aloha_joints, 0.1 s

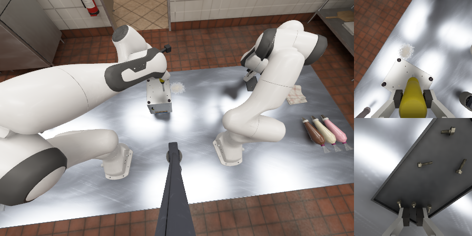R joints -23 39 -10 115 13 27 -75, 558 -682 18, 0 0 -100, -56 83 0, 10. L joints 2 -27 40 146 45 36 -50, 412 23 346, 23 -40 -89, -86 -50 0, 32. Camera -102 -6 889, 39 -4 -92, -11 -99 0
[0.036, -0.474, 0.699, 2.540, 0.784, 0.636, -0.865, 0.40, -0.395, 0.675, -0.166, 2.009, 0.228, 0.478, -1.317, 0.13]

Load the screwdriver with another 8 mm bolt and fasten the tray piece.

[0.032, -0.469, 0.705, 2.541, 0.777, 0.634, -0.861, 0.00, -0.395, 0.678, -0.166, 2.005, 0.228, 0.478, -1.316, 0.09]
